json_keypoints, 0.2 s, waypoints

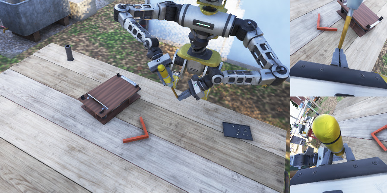R 500 -33 260, 48 71 -51, 51 -71 -49, 33. L 459 34 145, 37 -63 -68, -87 -50 0, 2. Base. Camera 1273 182 921, -66 -28 -70, -44 90 6
{"right": {"points": [442.4, -117.7, 322.1, 486.7, -13.9, 273.5, 514.1, -51.6, 247.4]}, "left": {"points": [415.4, 109.7, 226.5, 450.0, 28.4, 144.6, 468.7, 39.2, 144.6]}, "base": [0.0, 0.0, 0.000]}

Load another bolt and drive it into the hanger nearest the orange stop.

{"right": {"points": [441.9, -116.8, 319.5, 488.0, -15.6, 269.3, 510.5, -46.1, 247.5]}, "left": {"points": [416.5, 106.5, 231.7, 452.4, 25.3, 150.4, 469.7, 35.3, 150.6]}}
